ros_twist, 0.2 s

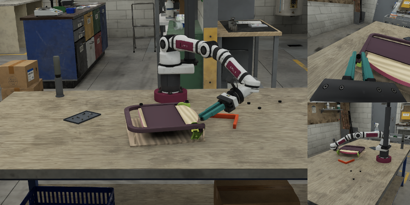R 563 137 101, 47 -81 -35, -87 -50 0, 15. Camera 2108 45 635, -95 -6 -29, -5 100 -3

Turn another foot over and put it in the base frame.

twist: {linear: {x: 0.001, y: 0.002, z: -0.010}, angular: {x: 0.00, y: 0.00, z: 0.00}}
gripper: {position: 0.012}
